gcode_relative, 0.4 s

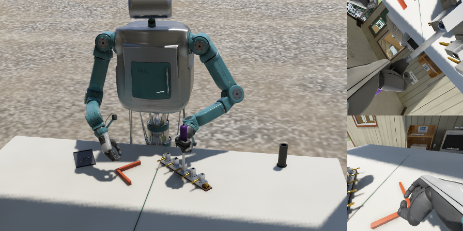R 438 -88 837, -18 61 -78, 98 5 -18, 2, tips 17 35 106, 18 60 108, 6 44 74. L 487 249 939, 81 59 -1, -59 80 -11, 0, tips 35 -64 103, 20 -37 68, 6 -37 67. Base. Camera 2022 437 1841, -89 -15 -43, -16 99 -2

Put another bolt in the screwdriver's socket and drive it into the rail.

T1 G91 G1 X-18.3 Y-54.7 Z-8.4 A-9.3 B-4.0 C0.7 S1.9
T2 G91 G1 X0.2 Y-0.7 Z-5.3 A0.3 B-0.7 C0.0 S0.0
